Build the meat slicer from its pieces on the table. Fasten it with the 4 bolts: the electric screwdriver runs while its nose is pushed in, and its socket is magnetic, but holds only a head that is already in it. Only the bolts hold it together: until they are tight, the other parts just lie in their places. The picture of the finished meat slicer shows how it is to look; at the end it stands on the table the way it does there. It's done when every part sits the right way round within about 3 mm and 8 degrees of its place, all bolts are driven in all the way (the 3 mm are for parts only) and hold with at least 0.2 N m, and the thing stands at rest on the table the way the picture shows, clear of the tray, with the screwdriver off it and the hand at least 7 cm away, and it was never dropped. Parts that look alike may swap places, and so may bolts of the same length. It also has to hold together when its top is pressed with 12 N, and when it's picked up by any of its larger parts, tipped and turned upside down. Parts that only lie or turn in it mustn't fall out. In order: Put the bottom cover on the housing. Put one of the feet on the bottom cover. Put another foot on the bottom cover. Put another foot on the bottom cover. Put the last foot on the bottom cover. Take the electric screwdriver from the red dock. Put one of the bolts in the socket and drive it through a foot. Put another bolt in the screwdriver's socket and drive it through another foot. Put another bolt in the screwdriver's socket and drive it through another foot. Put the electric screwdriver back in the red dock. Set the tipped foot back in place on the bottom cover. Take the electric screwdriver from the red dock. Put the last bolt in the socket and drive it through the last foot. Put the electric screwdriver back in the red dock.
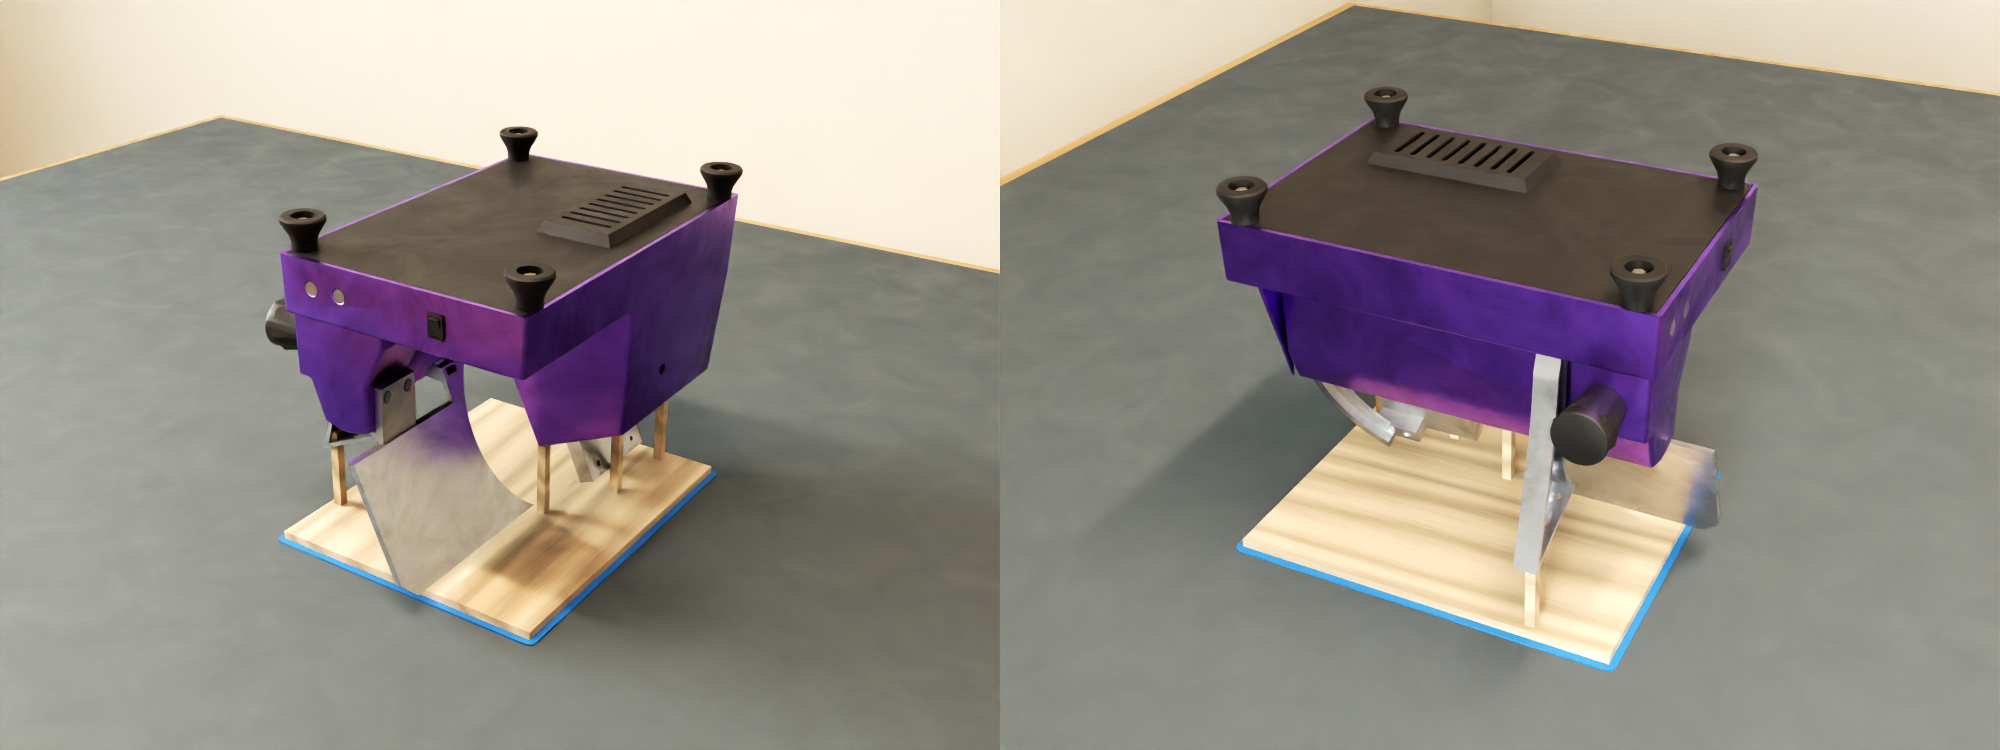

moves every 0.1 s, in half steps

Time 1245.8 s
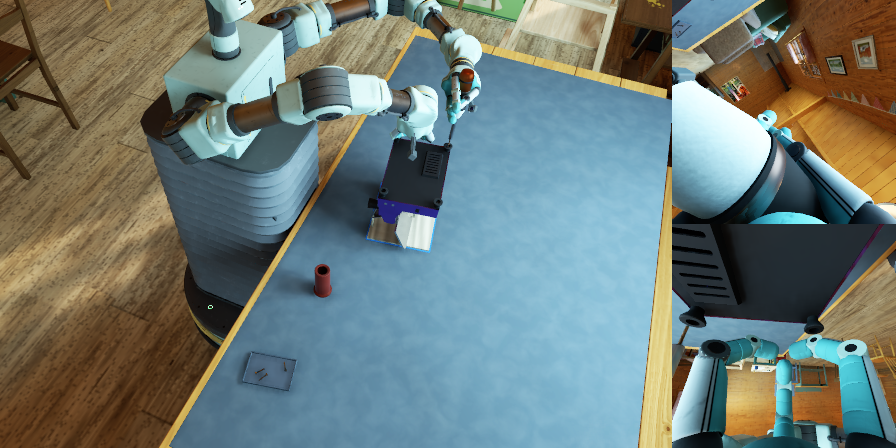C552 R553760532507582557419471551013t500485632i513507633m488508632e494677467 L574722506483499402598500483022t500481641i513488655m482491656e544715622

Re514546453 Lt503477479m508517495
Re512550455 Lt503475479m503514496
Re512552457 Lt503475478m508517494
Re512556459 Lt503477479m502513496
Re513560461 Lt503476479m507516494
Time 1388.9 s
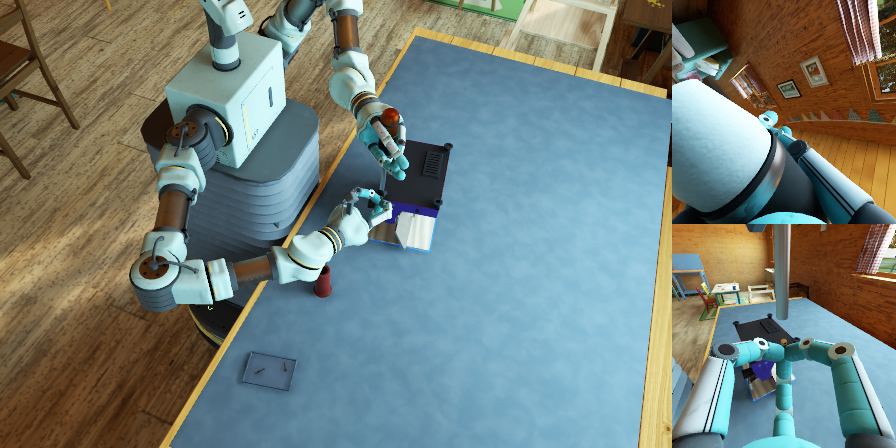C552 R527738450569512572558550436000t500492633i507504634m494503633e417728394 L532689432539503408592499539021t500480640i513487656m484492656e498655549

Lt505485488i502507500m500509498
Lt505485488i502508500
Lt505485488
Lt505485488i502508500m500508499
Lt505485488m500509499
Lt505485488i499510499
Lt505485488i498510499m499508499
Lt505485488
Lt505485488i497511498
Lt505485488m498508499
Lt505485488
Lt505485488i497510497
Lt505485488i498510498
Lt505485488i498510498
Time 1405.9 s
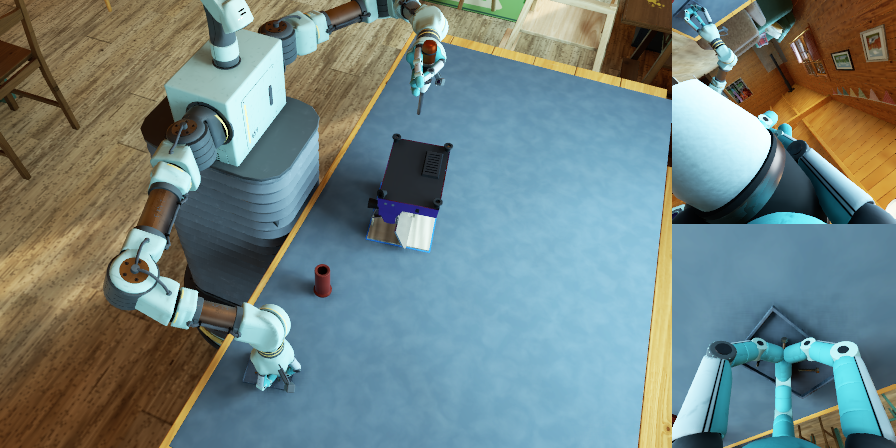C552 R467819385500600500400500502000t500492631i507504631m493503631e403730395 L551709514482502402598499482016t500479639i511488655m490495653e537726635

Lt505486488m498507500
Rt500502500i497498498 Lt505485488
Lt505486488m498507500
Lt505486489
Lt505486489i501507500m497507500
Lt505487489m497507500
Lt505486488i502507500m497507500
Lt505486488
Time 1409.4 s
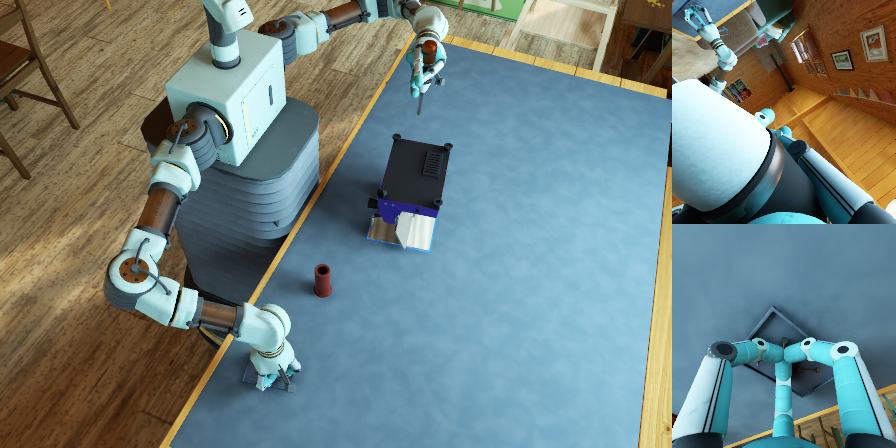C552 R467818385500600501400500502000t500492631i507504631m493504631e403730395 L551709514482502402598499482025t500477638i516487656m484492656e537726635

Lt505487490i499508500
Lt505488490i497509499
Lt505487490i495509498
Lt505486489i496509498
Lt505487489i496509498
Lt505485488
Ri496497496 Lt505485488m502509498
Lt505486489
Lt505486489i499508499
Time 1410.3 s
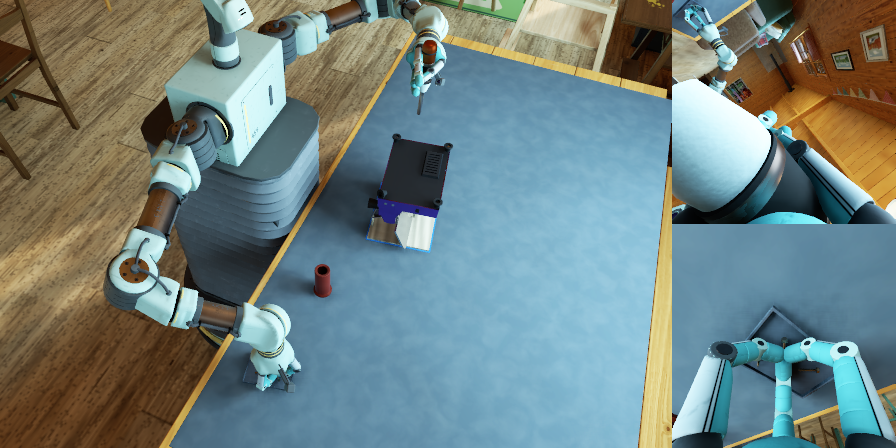C552 R467818385500600501400500502000t500492631i507504631m493504631e403730395 L551709514482502402598499482020t500480640i512488655m485492655e537726635

Lt505485488
Lt505485488
L496496500t505485488m499507499
R498498500 L493494491502502500500t505485488
R498494500 L488492477t505485488i499508499
R498482500 L480486454502506500500t505485488m499507499
R498466502 L472480432502508498500t505485488
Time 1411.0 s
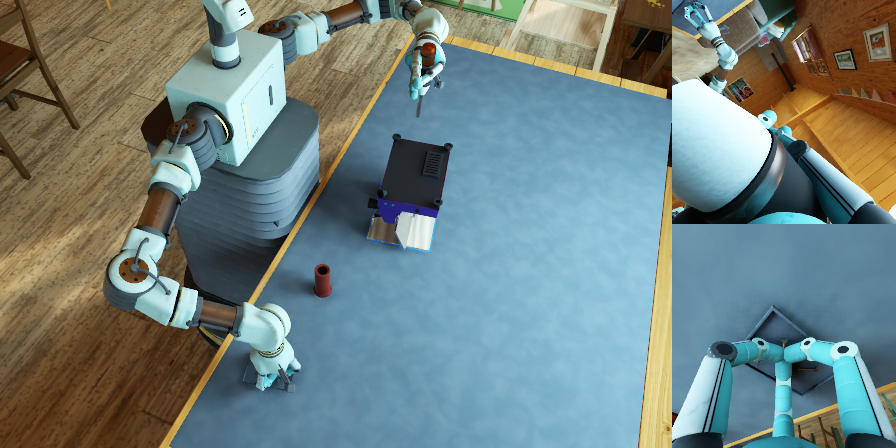C552 R467818385500600501400500502000t500492631i507504631m493503631e403730395 L550708511481502402598499481020t500480640i512488655m486493655e539726633

R501444508502496498500 L462474409504510498500t505485488
R505428514503490494500 L452470394504510498500t505485488
R516416527511478487500 L448466386504512500500t505485488m500507499
R526410544516466480500 L446464384502512500500t505485488
R536410561521454470500 L448464384502512500500t505485488
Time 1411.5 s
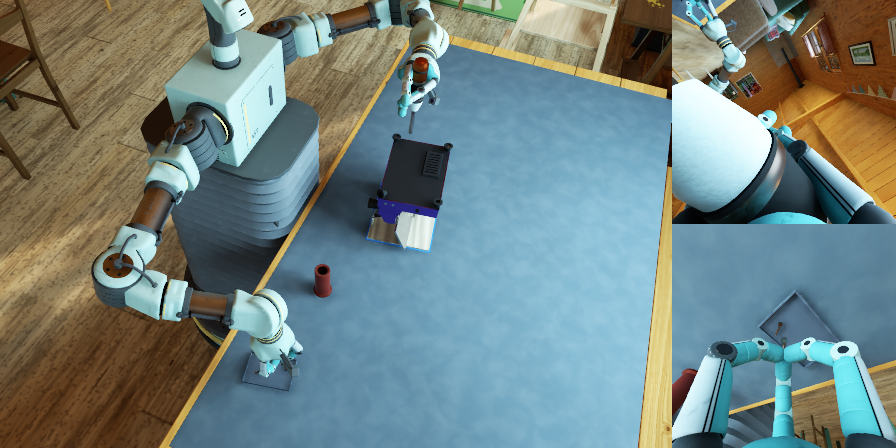C552 R470803390507600507401508489000t500492631i507504631m493503631e398729396 L540702487472503404596499472020t500480640i512488655m486492655e547718614

R545412574525444462500 L448466386502512500500t505485488
R548414584524440456500 L448466386502512498500t505485488i499508499
R550414588524438452500t500501500 L448464386502512498500t505485488
R550414590521438446500 L447466382500512498500t505485488
R548412588519440444500 L447468380500512500500t505485488
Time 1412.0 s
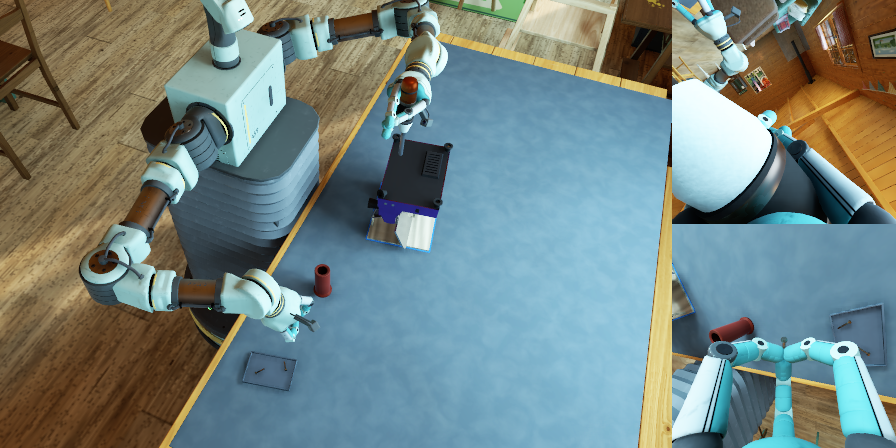C552 R481786407530590531422541454000t500492632i507504631m493503631e393728397 L530696462463504407593498463020t500480640i513488655m486492655e551711589

R548414588515444440500 L447468380500512500500t505485488
R550416586511446439500 L447468382500512500500t505485488
R550420588508450435500 L448470392500510500500t505485488m500508499
R550420588506452433500 L452474406498510500500t505485488
R548420590504456429500 L464480431t505485488m499508499
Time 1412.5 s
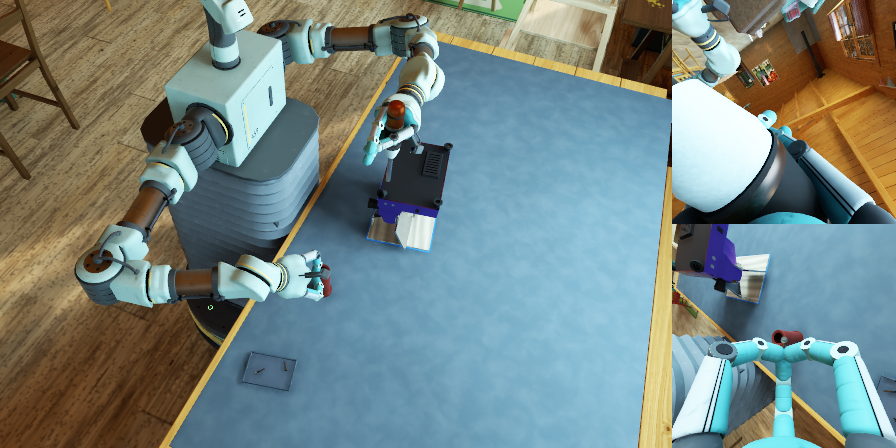C552 R492769425550570551468570436000t500492632i507504631m493503631e391728397 L520691439456503410590498455020t500480640i513488655m485492655e547708562

R548420592502458428500 L476484454500504500500t505485488m499507500
R550420592499462426500 L486488477500502500500t505485488
R552418592499466424500 Lt505485488i499509499m500508499
R552418590497470422500e531492491 Lt505485488m500508499
R552420590495474420500 L498498502t505485488m502510498
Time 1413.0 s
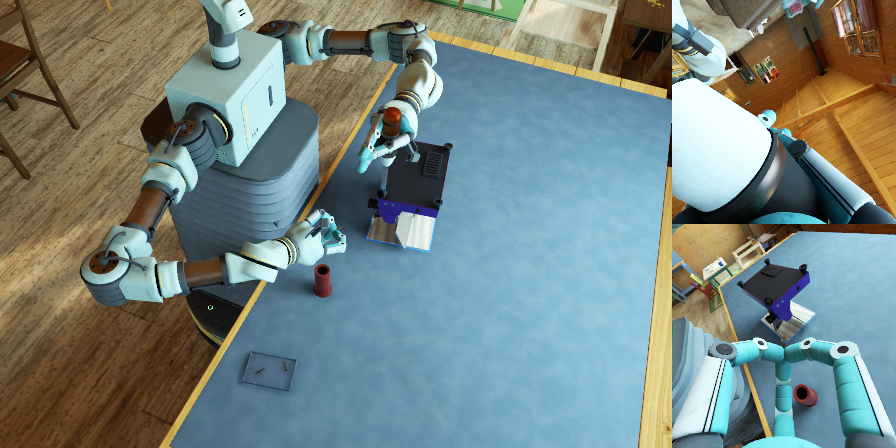C552 R503752444564540566524571434000t500492632i507504631m493503631e394728397 L517689434454502411589499454024t500480640i513487656m481490657e545708555

R552424588493480424500 Lt505485488m504510498
R552430586494486430500 Lt505485488m504511498
R551438578495490444500i495497496e565502488 Lt505485488
R548448568496494458500 Lt505485488
R539464551498498474500 Lt505485488m504510497
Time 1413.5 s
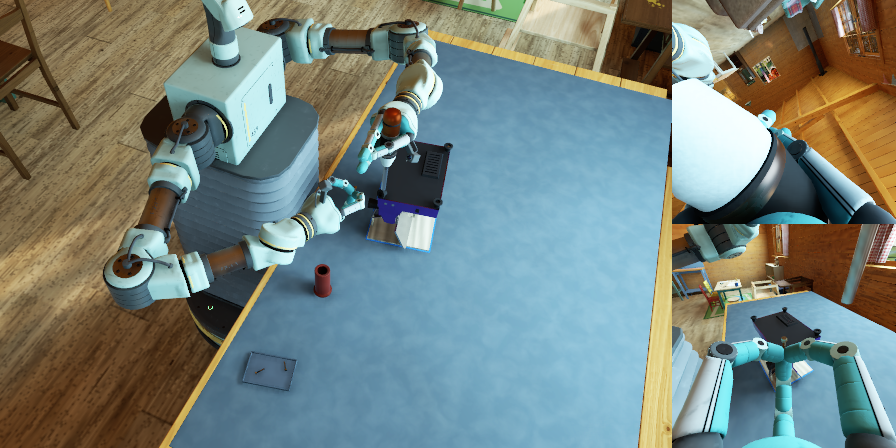C552 R513738459569514571556552435000t500492632i507504631m493503631e405727394 L517690434454502411589499454023t500480640i513487656m482490657e545708555

R525478536i497498499 Lt505485488
Lt505485488m501509498
Rt500502498m504499498 Lt505485488i498510498m501509498
R501494506t500503498i497498498 Lt505485488m501509498
Lt505485488
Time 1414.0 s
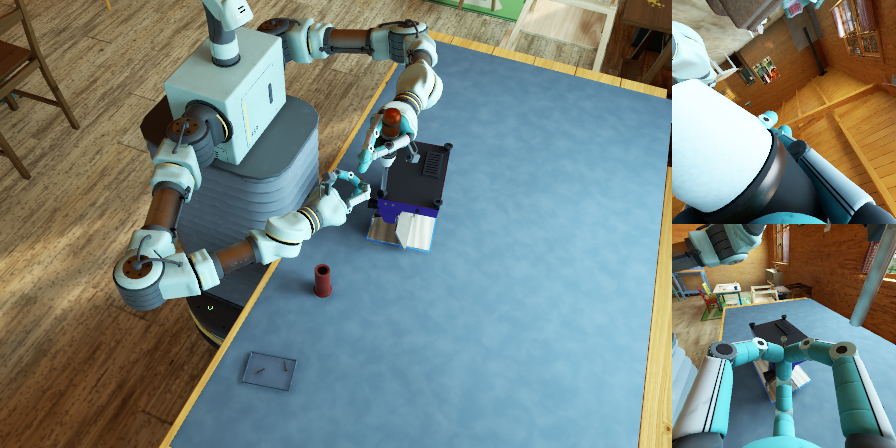C552 R516737462569512571558549435000t500492632i507504632m493504631e410727394 L517690434454502411589499454017t500480640i511489655m487493654e546707555

Lt505485488m501509498
Lt505485488i500508499
Lt505485488
Lt505485488
Lt505485488m499508499
Lt505485488
Lt505485488m498507499
Lt505485488i501508500m498507499
Lt505485488
Lt505485488i501508500m497507500
Lt505485488i500508499
Lt505485488
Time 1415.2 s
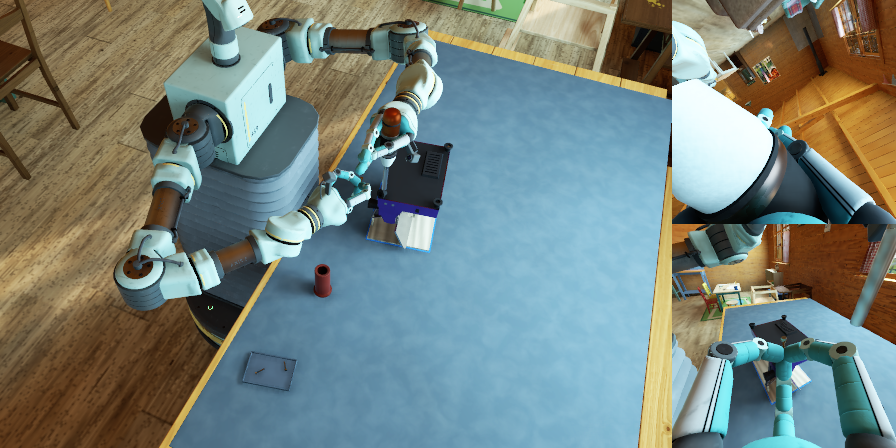C552 R516737462569512571558550435000t500492632i507504632m493504631e410727394 L517690434454502411589499454023t500480640i516485657m486493655e546707555

Lt505485488i494512497m497507500
Lt505485488i493513497m497507500
Lt505485488i497511498m497507500
Lt505485488i493513496
Lt505485488i498510498
Lt505485488i493513496
Lt505485488i499510498
Rt500503499 Lt505485488i494513495
Lt505485488i500510497
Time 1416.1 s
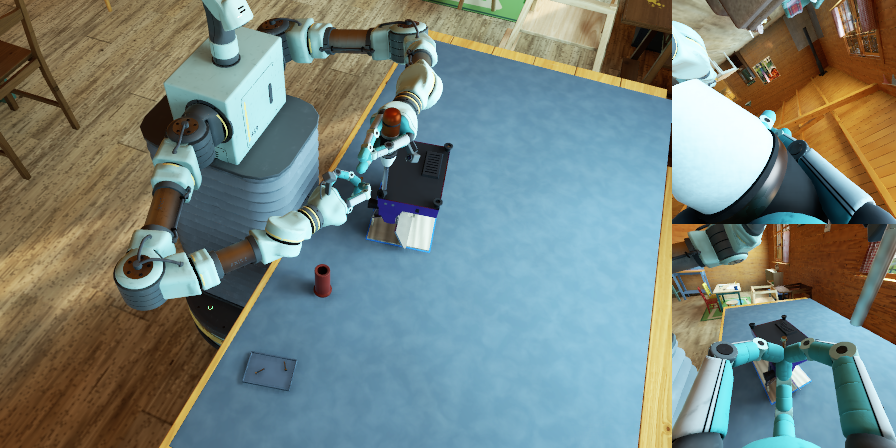C552 R516737462569512571558550435000t500492632i507504632m493504631e410727394 L517690434454502411589499454022t500480640i511489655m482490656e546707555

Lt505485488i497511496m501509499
Ri496498497m504498498 Lt505485488i504507499m501510498
Lt505485488i505506500m503511498
Lt505485488i506505501m504511498
Lt505485488i506504501m502510498
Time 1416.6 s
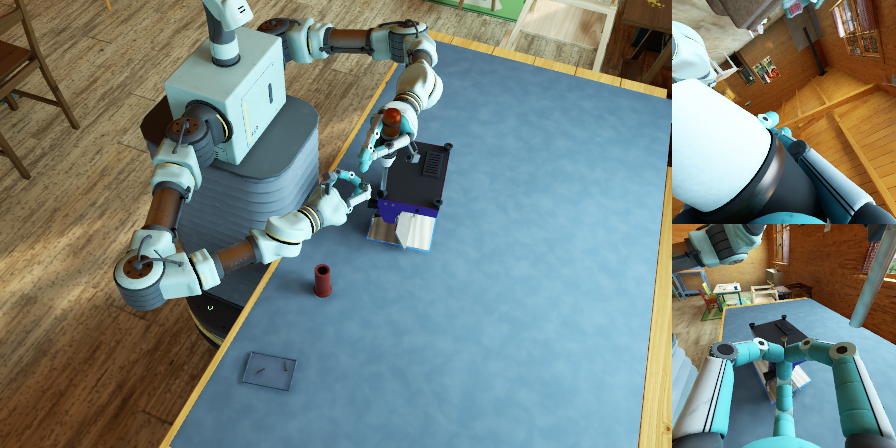C552 R516737462569512571558550435000t500492632i507504632m494504632e410727394 L517690434454502411589499454021t500480640i511490653m482491656e546707555

Rt500503498 Lt505485488i507504501m500509499
Lt505485488i506504501m504511498
Lt505485488i506504501
Lt505485488i506504501m504511497
Lt505485488i505505501
Lt505485488i504505501m501510498
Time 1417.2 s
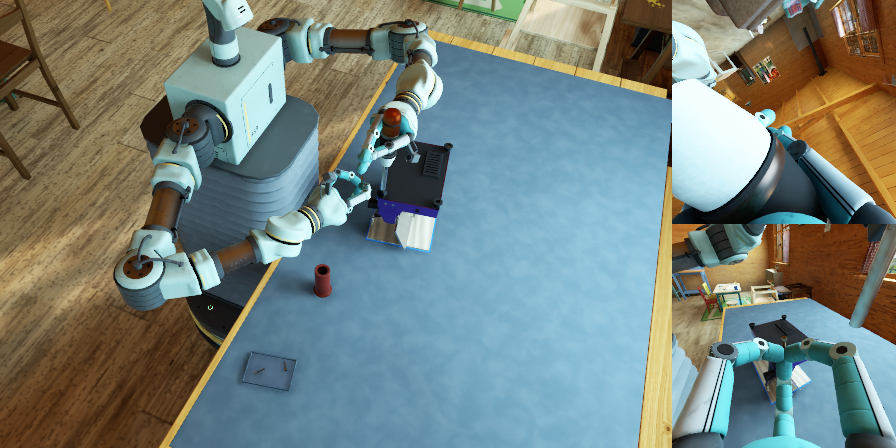C552 R516737462569512571558550435000t500492632i507504632m494504632e410727394 L517690434454502411589499454021t500480640i515487655m486492655e546707555

Lt505486488m501509497
R502496500 Lt505486488i501507500m500509498
R508496495 Lt505486489i498508499
R521494484 Lt505488490m500509498
R534492471 Lt505487489i497508499
R543490460 Lt505487489i498508499
